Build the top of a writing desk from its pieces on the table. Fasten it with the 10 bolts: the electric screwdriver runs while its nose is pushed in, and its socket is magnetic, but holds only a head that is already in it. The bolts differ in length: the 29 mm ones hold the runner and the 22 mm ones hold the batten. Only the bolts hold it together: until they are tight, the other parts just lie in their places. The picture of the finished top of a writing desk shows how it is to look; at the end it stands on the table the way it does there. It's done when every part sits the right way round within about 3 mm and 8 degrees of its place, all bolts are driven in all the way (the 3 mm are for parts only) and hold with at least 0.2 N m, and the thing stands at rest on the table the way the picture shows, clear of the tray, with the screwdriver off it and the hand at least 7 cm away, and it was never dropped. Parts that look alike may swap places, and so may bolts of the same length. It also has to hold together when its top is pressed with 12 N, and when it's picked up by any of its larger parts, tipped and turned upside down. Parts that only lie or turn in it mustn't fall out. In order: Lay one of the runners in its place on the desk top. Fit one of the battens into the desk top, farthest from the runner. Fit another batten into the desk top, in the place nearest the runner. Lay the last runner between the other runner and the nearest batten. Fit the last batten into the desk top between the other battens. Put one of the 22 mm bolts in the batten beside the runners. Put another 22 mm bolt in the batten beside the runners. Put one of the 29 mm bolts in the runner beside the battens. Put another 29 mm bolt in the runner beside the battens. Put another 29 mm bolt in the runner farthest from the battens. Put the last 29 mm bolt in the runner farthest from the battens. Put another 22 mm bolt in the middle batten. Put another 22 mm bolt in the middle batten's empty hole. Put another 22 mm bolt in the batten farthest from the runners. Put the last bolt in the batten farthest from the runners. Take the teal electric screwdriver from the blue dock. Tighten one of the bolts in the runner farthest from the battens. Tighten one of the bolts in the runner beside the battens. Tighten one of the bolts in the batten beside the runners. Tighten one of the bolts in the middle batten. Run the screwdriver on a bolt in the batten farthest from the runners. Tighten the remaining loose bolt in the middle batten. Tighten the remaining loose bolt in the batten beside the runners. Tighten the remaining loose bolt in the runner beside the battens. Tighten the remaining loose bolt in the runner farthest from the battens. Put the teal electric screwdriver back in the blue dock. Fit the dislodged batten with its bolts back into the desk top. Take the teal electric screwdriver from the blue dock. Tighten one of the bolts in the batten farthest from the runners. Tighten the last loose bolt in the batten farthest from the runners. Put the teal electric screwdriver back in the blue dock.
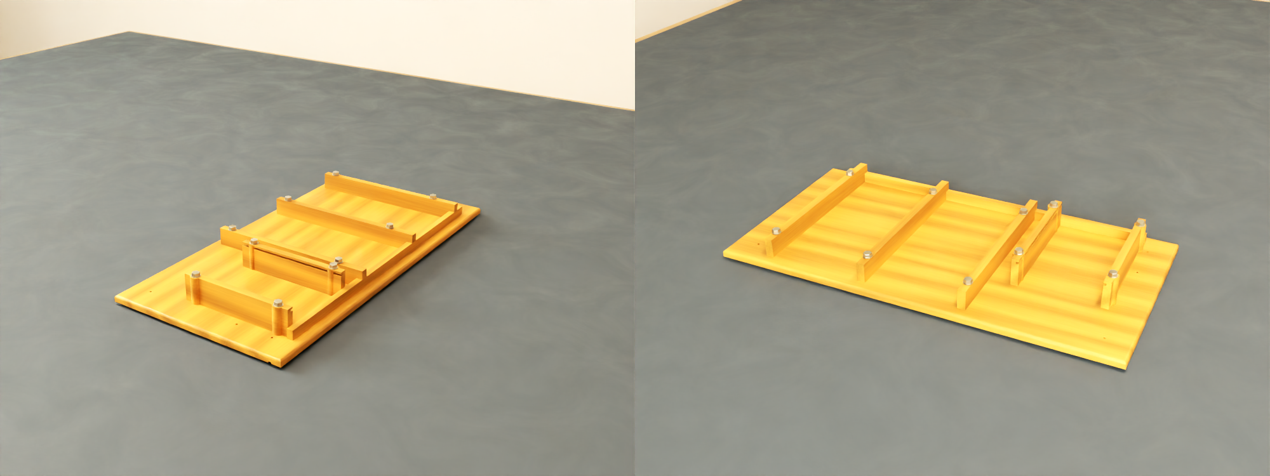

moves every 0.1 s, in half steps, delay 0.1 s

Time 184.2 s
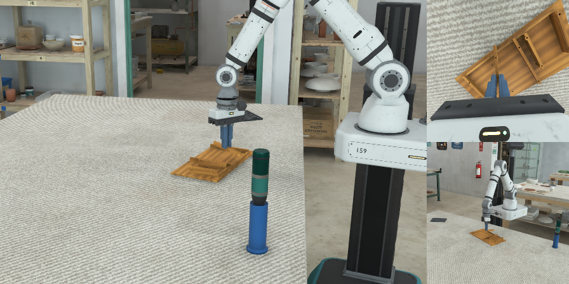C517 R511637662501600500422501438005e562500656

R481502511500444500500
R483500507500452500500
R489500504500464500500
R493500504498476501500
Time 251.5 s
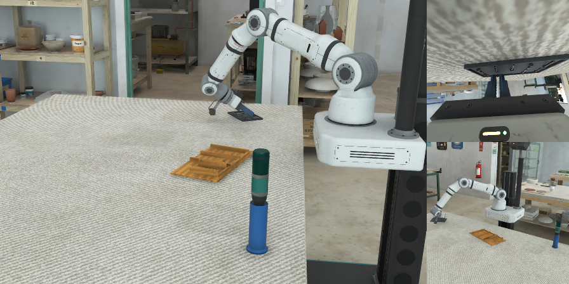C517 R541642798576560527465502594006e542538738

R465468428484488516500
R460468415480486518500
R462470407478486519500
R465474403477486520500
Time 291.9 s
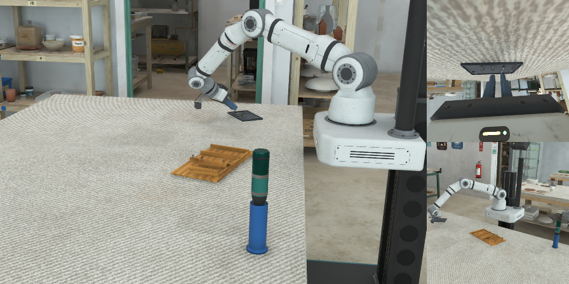C517 R524639806570560540449502586011e537547736

R501514511
R499508503
hold
hold
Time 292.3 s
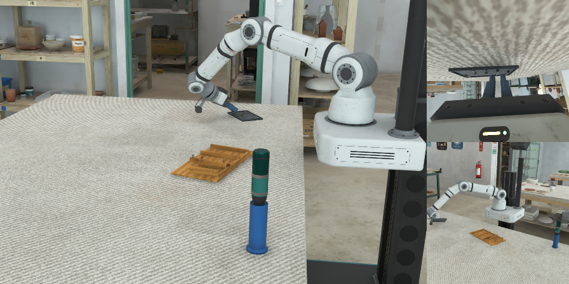C517 R525642809571558540450501586011e537550737

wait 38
R503502501
R505504502
R506506503500502500500
R507506505
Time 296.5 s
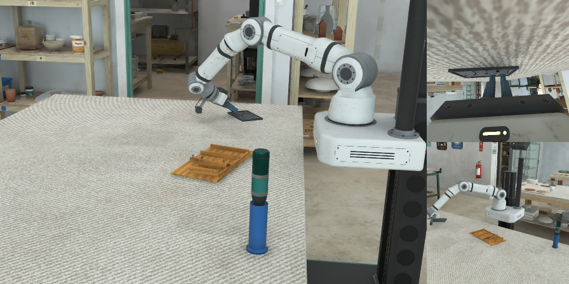C517 R525642809571558541449501586011e537550737

R506506503500504500500
R505506502
R503506501
R501506502
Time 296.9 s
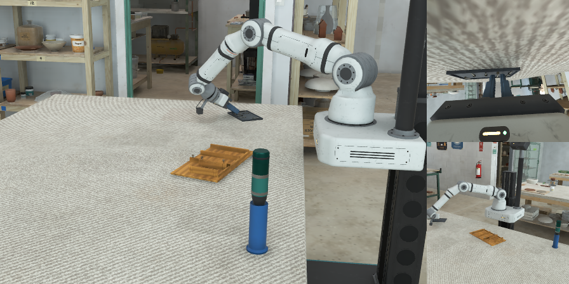C517 R527644809572558539452501587011e538551738

R500506500
R500508500
hold
R500504500
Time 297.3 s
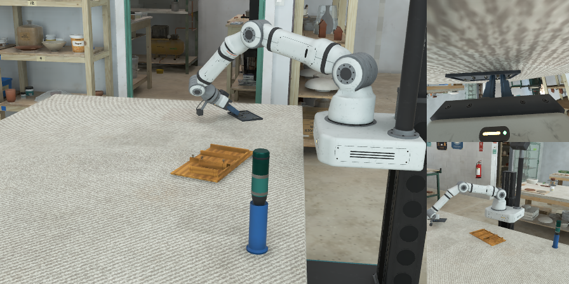C517 R527645810572558539451501587011e538552739

R500504500500500500489
hold
hold
hold
hold
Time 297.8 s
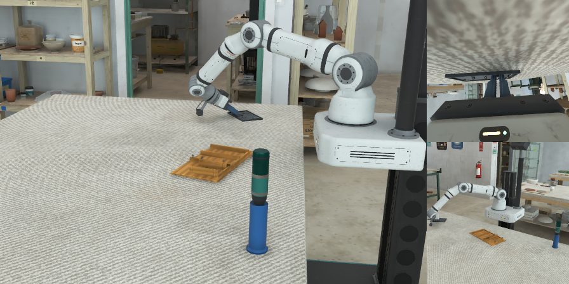C517 R526645810572557539451501587006e537553739

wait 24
R503498496
R503492489501502502500
R502480474506508506500
R497474454508514510500
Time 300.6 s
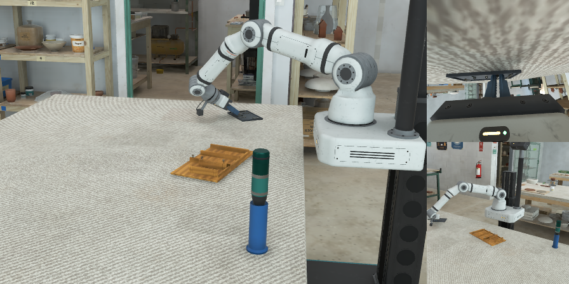C517 R527644809572558539452500588006e538551738

R495472429512520514500
R493474413517528518500
R490470400519532522500
R488470397520534523500
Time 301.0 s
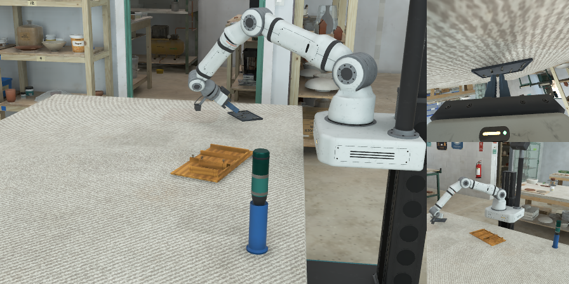C517 R525638792571562534468485594006e537536730

R487472390521534525500
R486476389521534525500
R487482390521536525500
R489488394521536525500
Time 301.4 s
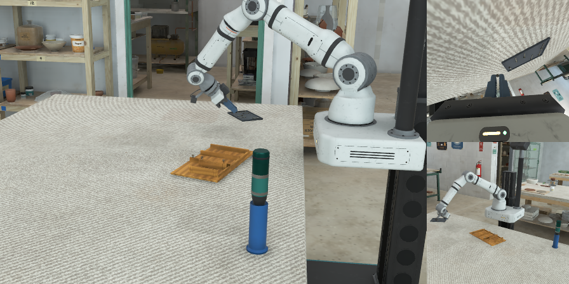C517 R522634772567569529491469595006e537525721

R489492394521536525500
R488492392521536525500
R489494389521536525500
R489496389521536525500
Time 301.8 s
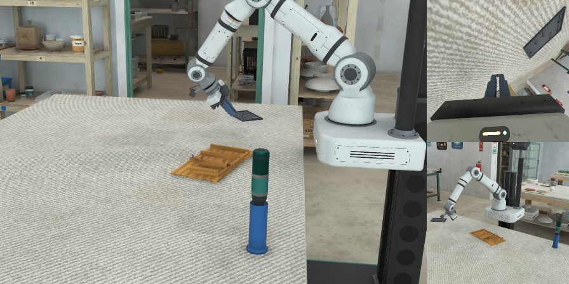C517 R519632750560576524522455587006e538515709

R491498388523536524500
R493498388523534524500
R491500388521534525500
R489500389521534525500
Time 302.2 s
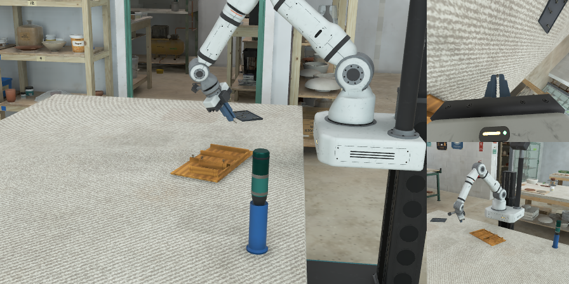C517 R517632726552582524551448569006e540507696

R489500389521536525500
R489500389521536525500
R490502391521534525500
R489502394521534525500
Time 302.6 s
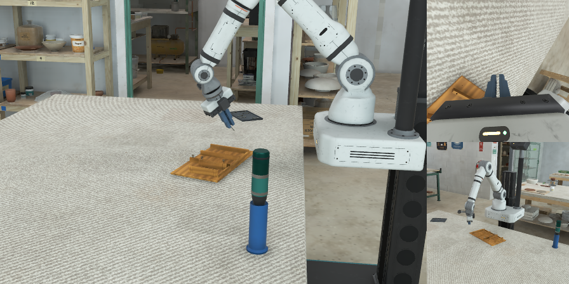C517 R514632700541587526577452541006e542501678

R487498393521534525500
R486494391521534525500
R487492390521536525500
R489492389521536525500
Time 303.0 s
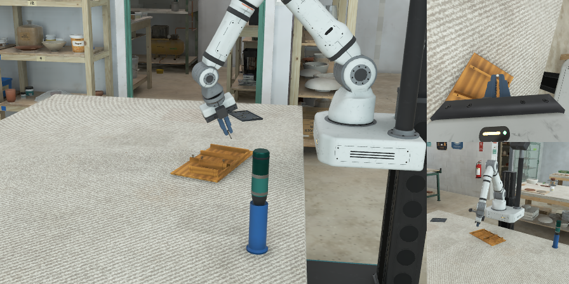C517 R511631678532589532592463513006e545499663

R490496391523534524500
R490498391523534524500
R488498392521534525500
R489500398521534525500
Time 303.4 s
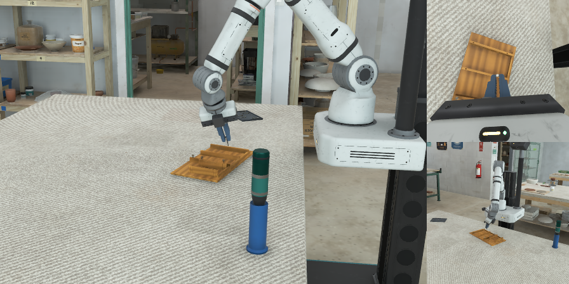C517 R508630655524589540597481483006e547501648

R489506410519530522500
R489512426514524517500
R492512449510518513500
R497512470507512508500
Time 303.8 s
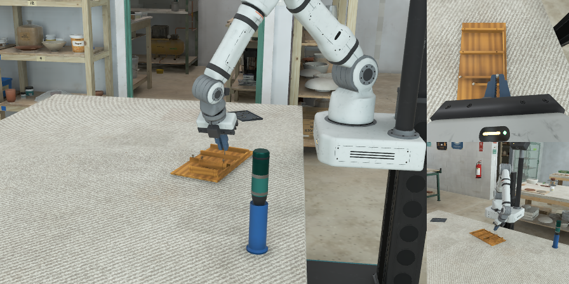C517 R506631638520586546593499463006e546507637

R499512487
R501510497
hold
R501502502
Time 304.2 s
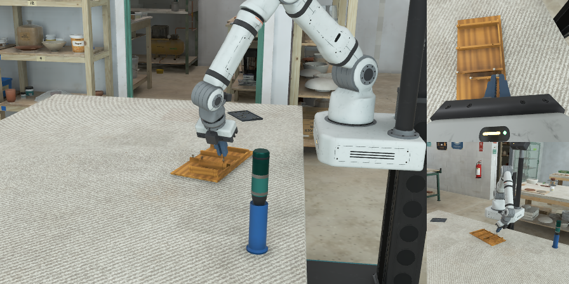C517 R506633635520586547591501460006e545508635

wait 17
R500500500
R500504500
R499506498
R499506498
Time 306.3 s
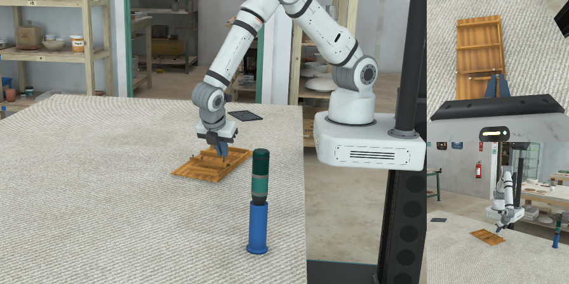C517 R506634635520586547591501460006e545509635

R500504500
R500504500
R500504500
R500504500
